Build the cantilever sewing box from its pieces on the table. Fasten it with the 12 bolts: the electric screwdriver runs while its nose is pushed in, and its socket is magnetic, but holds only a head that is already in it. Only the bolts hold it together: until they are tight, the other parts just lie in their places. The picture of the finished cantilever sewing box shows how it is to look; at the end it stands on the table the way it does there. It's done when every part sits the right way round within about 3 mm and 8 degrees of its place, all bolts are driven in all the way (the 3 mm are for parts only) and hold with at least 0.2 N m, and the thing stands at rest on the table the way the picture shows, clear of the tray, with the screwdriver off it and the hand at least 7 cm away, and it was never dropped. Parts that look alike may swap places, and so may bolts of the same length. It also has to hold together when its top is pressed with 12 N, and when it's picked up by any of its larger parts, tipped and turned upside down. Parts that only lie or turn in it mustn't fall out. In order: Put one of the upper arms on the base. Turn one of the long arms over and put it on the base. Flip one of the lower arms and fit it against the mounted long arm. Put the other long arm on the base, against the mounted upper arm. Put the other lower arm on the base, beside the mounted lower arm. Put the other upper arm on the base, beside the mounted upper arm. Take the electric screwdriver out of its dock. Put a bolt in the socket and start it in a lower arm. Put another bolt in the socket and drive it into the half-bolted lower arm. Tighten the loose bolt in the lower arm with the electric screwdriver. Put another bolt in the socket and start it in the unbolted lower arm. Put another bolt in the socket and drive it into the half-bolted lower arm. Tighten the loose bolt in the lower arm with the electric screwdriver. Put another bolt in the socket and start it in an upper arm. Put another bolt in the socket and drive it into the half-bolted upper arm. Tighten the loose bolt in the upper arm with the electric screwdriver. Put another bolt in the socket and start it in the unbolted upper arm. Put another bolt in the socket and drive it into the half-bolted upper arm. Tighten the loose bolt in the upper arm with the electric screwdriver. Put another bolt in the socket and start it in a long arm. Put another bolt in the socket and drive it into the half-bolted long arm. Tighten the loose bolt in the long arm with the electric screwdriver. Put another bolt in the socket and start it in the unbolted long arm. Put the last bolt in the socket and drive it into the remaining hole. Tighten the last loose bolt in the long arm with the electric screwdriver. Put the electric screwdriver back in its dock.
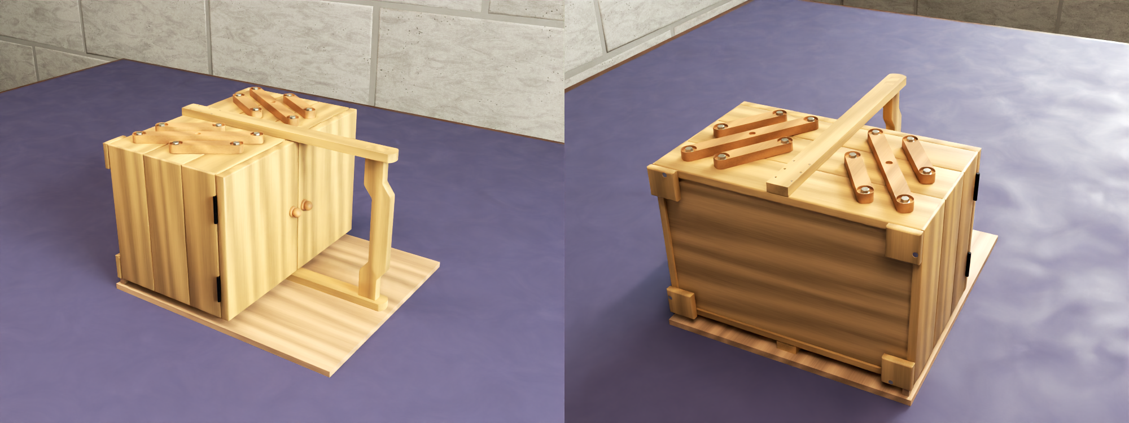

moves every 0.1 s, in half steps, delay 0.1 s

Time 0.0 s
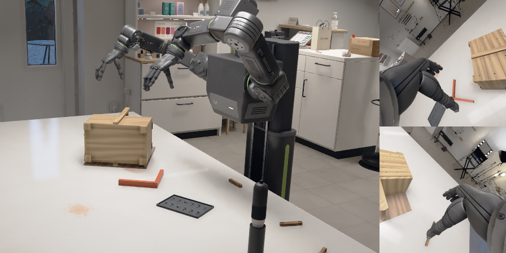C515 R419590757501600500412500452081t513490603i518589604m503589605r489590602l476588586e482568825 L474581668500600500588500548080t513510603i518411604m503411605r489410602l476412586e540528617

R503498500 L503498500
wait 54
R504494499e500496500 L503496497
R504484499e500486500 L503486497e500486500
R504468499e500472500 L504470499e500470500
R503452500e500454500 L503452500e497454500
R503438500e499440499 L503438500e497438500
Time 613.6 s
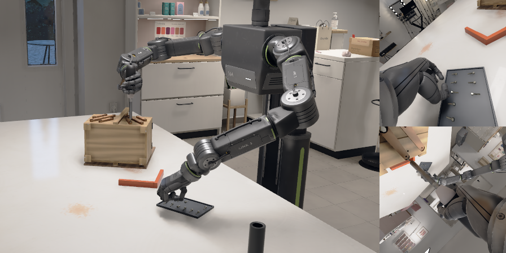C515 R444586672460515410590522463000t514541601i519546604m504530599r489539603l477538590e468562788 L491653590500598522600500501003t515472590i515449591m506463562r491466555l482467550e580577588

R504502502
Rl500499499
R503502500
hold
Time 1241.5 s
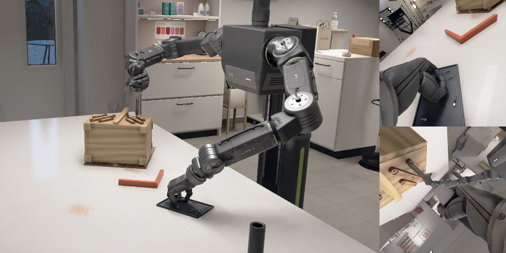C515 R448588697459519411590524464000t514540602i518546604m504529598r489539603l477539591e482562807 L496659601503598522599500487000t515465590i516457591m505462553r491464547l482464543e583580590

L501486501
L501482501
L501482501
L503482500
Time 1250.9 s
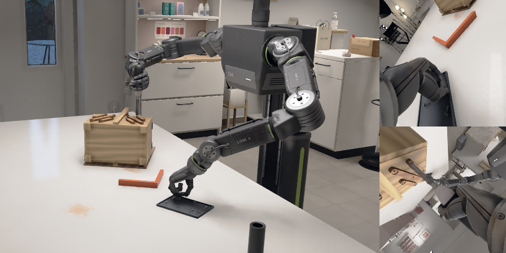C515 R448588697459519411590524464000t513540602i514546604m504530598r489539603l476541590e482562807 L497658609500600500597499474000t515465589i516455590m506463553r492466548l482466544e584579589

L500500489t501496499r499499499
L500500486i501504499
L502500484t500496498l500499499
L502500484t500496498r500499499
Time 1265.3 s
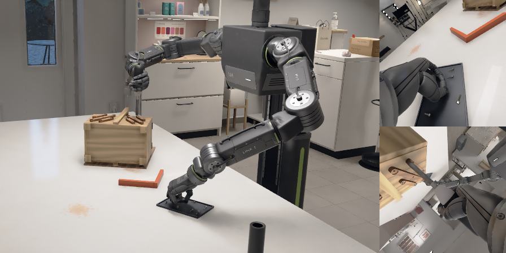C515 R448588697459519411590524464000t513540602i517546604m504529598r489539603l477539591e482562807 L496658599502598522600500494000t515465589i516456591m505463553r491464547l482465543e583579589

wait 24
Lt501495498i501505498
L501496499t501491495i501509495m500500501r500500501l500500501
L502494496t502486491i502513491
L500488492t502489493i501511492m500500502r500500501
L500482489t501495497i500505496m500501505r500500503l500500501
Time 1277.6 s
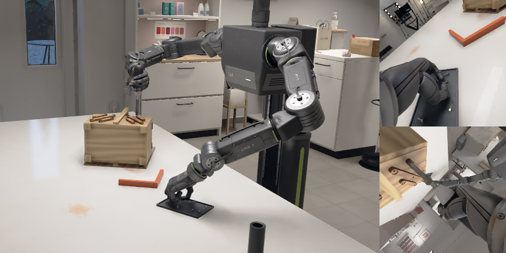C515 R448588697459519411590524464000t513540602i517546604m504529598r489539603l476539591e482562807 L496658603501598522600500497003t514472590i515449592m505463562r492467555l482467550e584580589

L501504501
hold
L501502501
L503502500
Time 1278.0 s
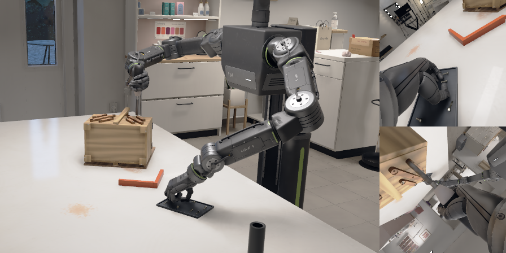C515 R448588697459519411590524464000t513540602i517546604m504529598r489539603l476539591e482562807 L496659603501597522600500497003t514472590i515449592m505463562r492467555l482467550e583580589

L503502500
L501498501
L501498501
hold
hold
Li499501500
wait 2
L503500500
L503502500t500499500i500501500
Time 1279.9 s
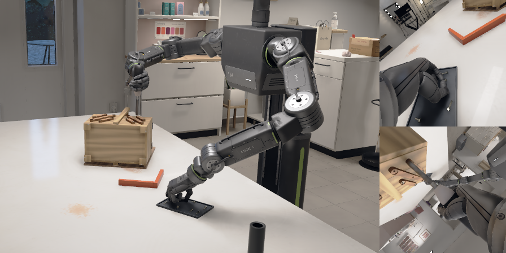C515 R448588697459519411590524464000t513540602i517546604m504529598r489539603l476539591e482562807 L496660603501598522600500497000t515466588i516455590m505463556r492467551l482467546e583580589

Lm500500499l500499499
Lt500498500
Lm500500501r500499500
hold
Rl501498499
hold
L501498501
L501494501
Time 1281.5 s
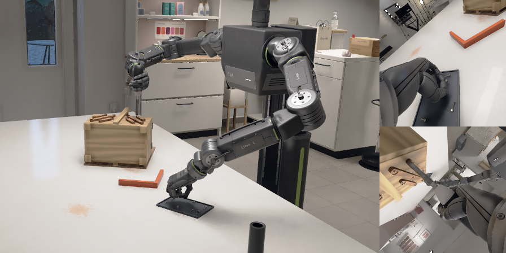C515 R448588697459519411590524464000t513540602i517546604m504529598r489539603l476540591e482562807 L496656603501598522600500497000t514466590i516455591m505462554r492464548l482465544e584578589

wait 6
Lr500500499
Rl501498499
hold
hold
hold
Lt502495497
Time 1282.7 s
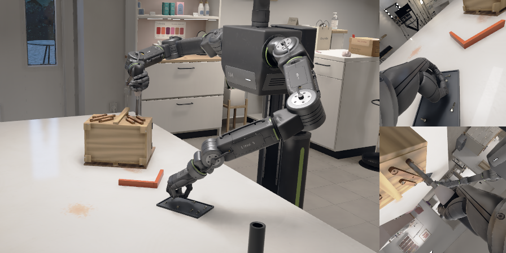C515 R448588697459519411590524464000t513540602i517546604m504529598r489539603l477539590e482562807 L496656603501598522600500497000t514466590i516455591m506462553r492464547l482465543e584578589

Rl500499500
hold
hold
hold
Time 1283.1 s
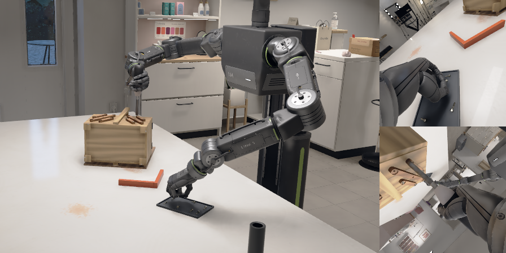C515 R448588697459519411590524464000t513540602i517546604m504529598r489539603l477539591e482562807 L496656603501598522600500497000t515466590i516455591m506462553r492464547l482465543e584578589

hold
hold
hold
hold
hold
hold
hold
hold
hold
hold
hold
hold
hold
hold
hold
hold
hold
hold
hold
hold
hold
hold
hold
hold
Rl501498499
hold
hold
hold
Rl500499500
hold
hold
hold
hold
hold
hold
hold
hold
Ri500484492
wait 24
Rl501498499
hold
hold
hold
Rl500499500
hold
hold
hold
hold
hold
hold
hold
hold
hold
hold
Li501505497
hold
hold
hold
hold
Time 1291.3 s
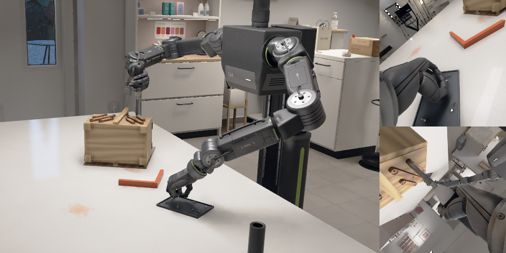C515 R448588697459519411590524464000t513540602i517546604m504529598r489539603l477539591e482562807 L496656603501598522600500497000t515466590i516456591m506462553r492464547l482465543e584578589

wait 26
R503496500 L503496503t501490495i501509494m500500501r500500501
R503494500 L504494507t502484490i503514489
R503490500 L505490514t503483489i503515488
R503486500i500485493 L508484523i503516487m500500499r499500500
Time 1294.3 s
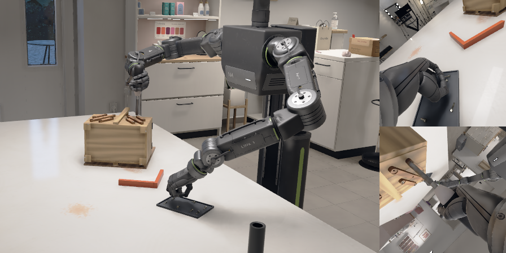C515 R448588697459519411590524464000t513540602i517546604m504529598r489539603l477539591e482562807 L496655604501598522600500497000t515466590i516455591m505462554r492464548l482465543e585578588

R506484497500504497500 L512478533
R510484493497506494500i500484492 L516472543
R515486486495510489500i502481491 L518466551r500499499
R520488481492514483500i501483492 L520462559i504516488
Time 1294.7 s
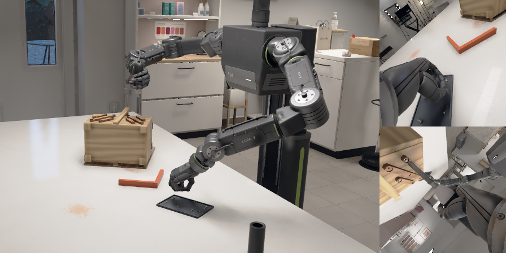C515 R449586695457519412590521461000t514540602i519546604m504529598r489539603l477539591e482561807 L498651610501598522600500497000t515466590i516455591m506462553r491464547l481465543e587576588

R526492472489520480500t503516493i498487495 L521458563
R532498467488526476500t503516492i499486493 L522458564
R536504460485530473500i499484492 L522458567
R541508456485530470500t502516493i497487494 L521458566
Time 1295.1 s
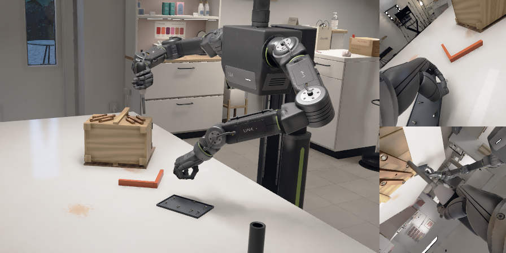C515 R453585690448520417586507449000t515541601i521545604m504529599r489539603l477539591e482563806 L501645620501598522600500497000t515466590i516456591m506462553r491463547l481465543e591575588

R541508456484532468500i496490496l501498499 L521460563
R542508457483532467500i497488495 L518462560
R544510459483532467500i500483492 L517468553
R545512460483532467500l500499500 L514472544
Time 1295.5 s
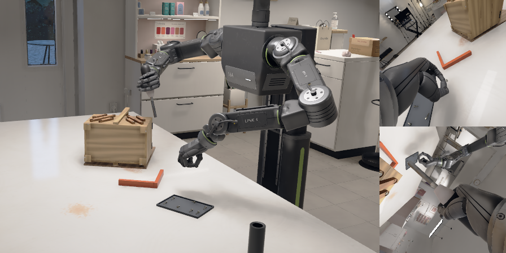C515 R458587683438522425574487434000t514540602i516547604m504529599r489539603l477539590e481568803 L504639630501598522600500497000t515466590i516456591m506462553r491463547l481465543e592575588

R545514463484532468500 L512478533
R543518467485532467500 L508484523
R540524470485532467500i499484492 L507492516
R539530474485532467500
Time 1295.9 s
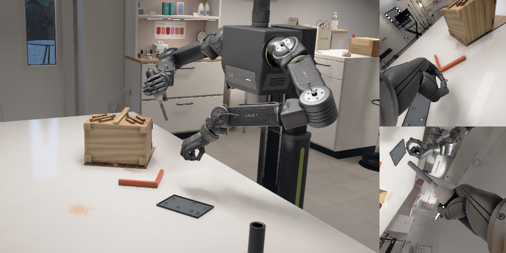C515 R465590677430528435557468424000t514540602i518546604m504529599r489539603l476539591e480577798 L505636634501598522600500497000t515466590i516456591m506462553r491463547l481465543e593576588

R536536477483534467500i499486493l501498499
R533540480483534467500i497489495l501498499 L501498501
R527544482483534467500i496492497l501498499
R527546485484532468500i495493498
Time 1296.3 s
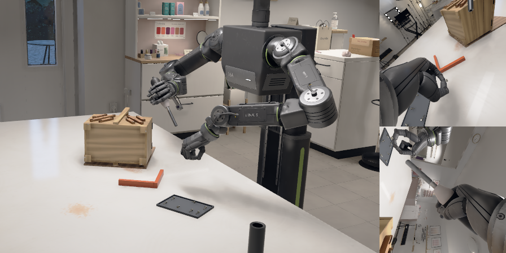C515 R469597674424536445535451420000t515540602i520546604m504529598r489539603l478539590e484592791 L505635635501598522600500497000t515466590i516456591m506462553r491463547l481465543e593576588

R529548487484532468500i497487495
R530550488484532468500t502515493i497485493
R531550490485534467500
R533550491485534467500i499484492
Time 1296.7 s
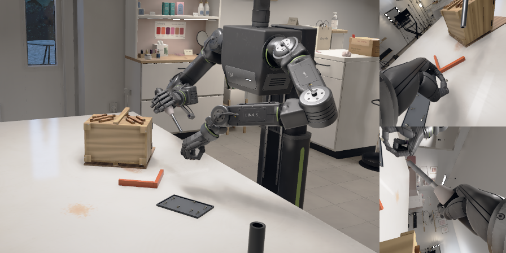C515 R474606672423545456510440421000t514540602i514547604m504529599r489539603l477539590e494605784 L505635635501598522600500497000t515466590i516456591m506462553r491463547l481465543e592576588

R534550492484534468500t503516492i502481490
R534550495484532468500
R535550497484532468500i501482491
R537548498483532467500i500484493
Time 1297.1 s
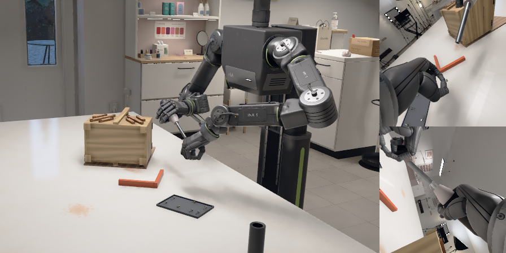C515 R479615671424556465484433427000t514540602i518546604m504529599r489539603l477539590e507615778 L505635635501598522600500497000t515466590i516456591m506462553r491463547l481465543e592576588

R538550500483532467500i499486493
R540548501483532467500i499485493
R542550504485532467500i501482491l500499500
R544548505485534467500i502481490
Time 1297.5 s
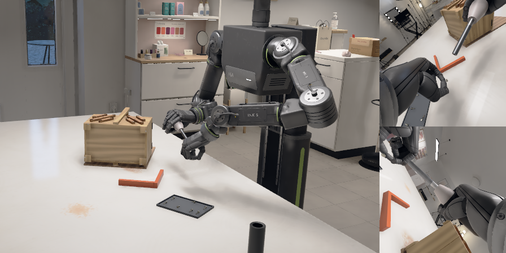C515 R485624671430566472460432439000t514540602i515547604m504529599r489539603l477539590e520621772 L505636635501597522600500497000t515466590i516456591m506462553r491463547l481465543e592576588

R545548507485534467500i501482491
R546548508484534468500i499484493e587514473
R548550510484532468500i499486493e598508476
R546550511484532468500t502516493i498488494m500499499
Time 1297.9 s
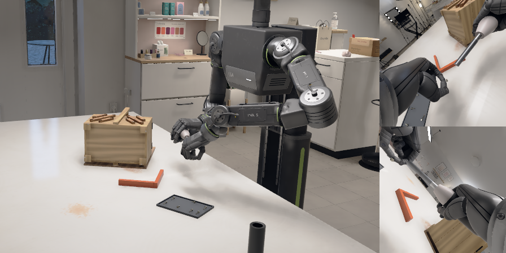C515 R493633672438576479437436455000t515540601i520545604m504529599r489539603l477539591e534624768 L505636634501597522600500497000t515466590i516456591m506462553r491463547l481465543e592576588

R544546508484530468500i496489495l501498499
R540542504487528471500
R534534495488524476500i497488495
R527526488491518481500i499484492
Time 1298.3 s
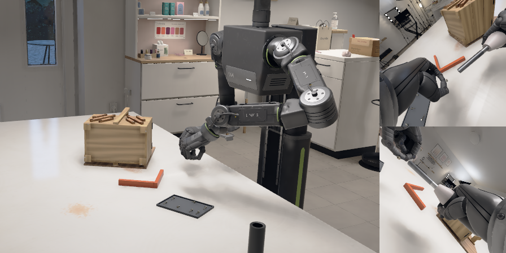C515 R500640672448583481422445471000t514540602i517547604m504529598r489539603l477539590e546624763 L505636634501597522600500497000t515466590i516456591m506462553r491463547l481465543e592576588

R520518484495514486500i500483491e535498467
R512512481496508490500i499484493e533496468
R506506483i497488494
R503502486t503517492i499485493e527496480
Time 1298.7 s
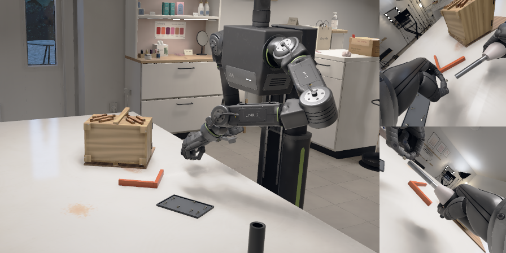C515 R502644669452586482417449478000t514540602i515547604m504529598r489539603l477539590e551623758 L505636634501597522600500497000t515466590i516456591m506462553r491463547l481465543e592576588

R502498490i501482491l500499500
Ri500483492
Rt502516492i497487494
Ri497488495l501498500
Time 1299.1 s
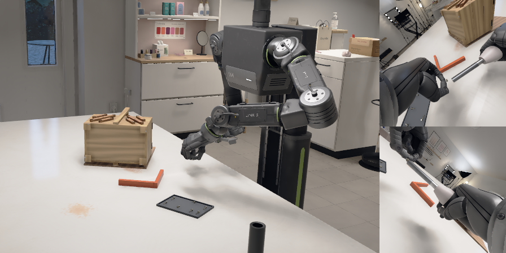C515 R502644668453586481417450478000t514540602i518546604m504529598r489539603l477539591e553623757 L505636634501597522600500497000t515466590i516456591m506462553r491463547l481465543e592576588

Ri499485493
Ri501482491
hold
Ri502481491l501499499
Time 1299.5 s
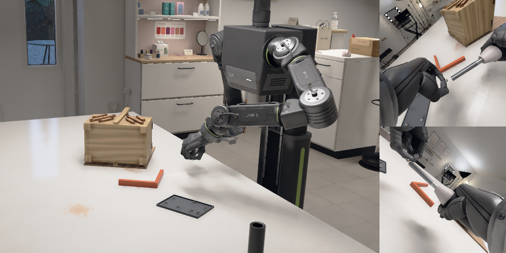C515 R502644668453586481417449478000t514540602i517546604m504529598r489539603l476539591e553623757 L505636634501597522600500497000t515466590i516456591m506462553r491463547l481465543e592576588

Ri500484493l502499499
Ri499486493 Lt504483488
Ri500484492
Ri502481490
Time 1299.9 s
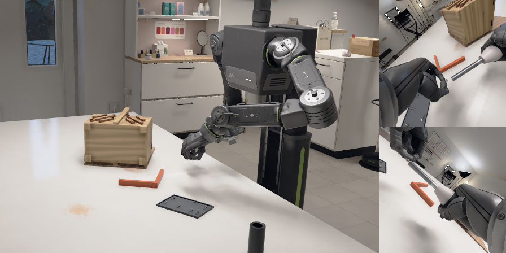C515 R502644668453586481417449478000t514540602i515546604m504529598r489539603l477539591e553623757 L505636634501597522600500497000t515466590i516456591m506462553r491463547l481465543e592576588

Ri501482491
Ri499485493
Ri499486494
Rt501516493i497489495l501498499
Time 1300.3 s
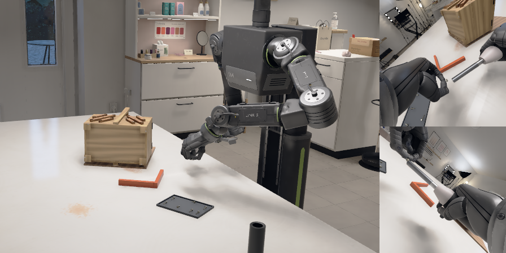C515 R502644668453586481417449478000t515540601i523544603m504529598r489539603l477539591e553623757 L505636634501597522600500497000t515466590i516456591m506462553r491463547l481465543e592576588

Ri495495498l501498499
Ri495494497l501498499
Ri497488494
Rt502515493i497485493
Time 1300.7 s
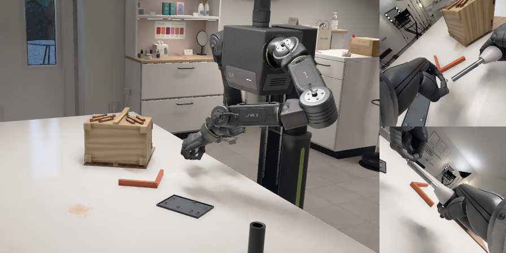C515 R502644668453586481417449478000t514541601i519547604m504529598r489539603l477538590e553623757 L505636634501597522600500497000t515466590i516456591m506462553r491463547l481465543e592576588

Rl501499500
Ri500484493
Ri502481491l501499500
Rt503516492i502480490
